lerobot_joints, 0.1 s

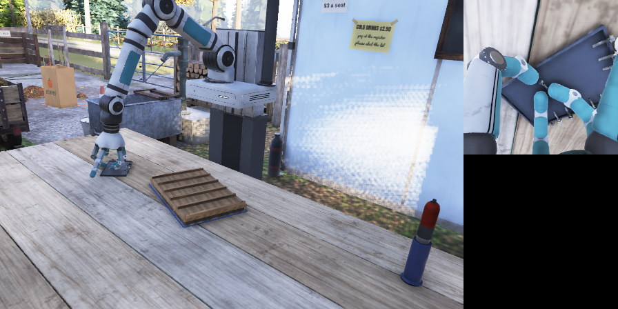R joints 6 52 103 -9 21 -137, 587 -72 770, 8 -6 -99, -74 66 -10, 20, tips 0 -18 133, 112 -36 129, 10 14 133, -10 15 133, -113 -36 129. Torso joints 716. Base. Camera 1206 1059 1293, -72 -60 -34, -65 75 5
{"j1.pos": 6.4, "j2.pos": 51.8, "j3.pos": 102.9, "j4.pos": -8.8, "j5.pos": 20.6, "j6.pos": -136.9, "grip.pos": 12, "thumb_x.pos": 0.0, "thumb_y.pos": -18.1, "thumb_z.pos": 132.8, "index_x.pos": 112.5, "index_y.pos": -36.3, "index_z.pos": 129.2, "middle_x.pos": 10.2, "middle_y.pos": 14.1, "middle_z.pos": 132.7, "ring_x.pos": -10.3, "ring_y.pos": 14.6, "ring_z.pos": 132.5, "little_x.pos": -113.0, "little_y.pos": -36.4, "little_z.pos": 129.0, "t1.pos": 715.5, "forward.pos": 0.0, "left.pos": 0.0, "turn_left.pos": 0.0}

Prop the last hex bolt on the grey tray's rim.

{"j1.pos": 6.4, "j2.pos": 52.3, "j3.pos": 102.7, "j4.pos": -9.1, "j5.pos": 20.3, "j6.pos": -136.6, "grip.pos": 12, "thumb_x.pos": 0.0, "thumb_y.pos": -18.2, "thumb_z.pos": 132.8, "index_x.pos": 112.5, "index_y.pos": -36.3, "index_z.pos": 129.1, "middle_x.pos": 10.7, "middle_y.pos": 14.6, "middle_z.pos": 132.7, "ring_x.pos": -11.0, "ring_y.pos": 13.9, "ring_z.pos": 132.6, "little_x.pos": -112.8, "little_y.pos": -36.4, "little_z.pos": 129.2, "t1.pos": 715.5, "forward.pos": -0.1, "left.pos": 0.1, "turn_left.pos": 0.0}
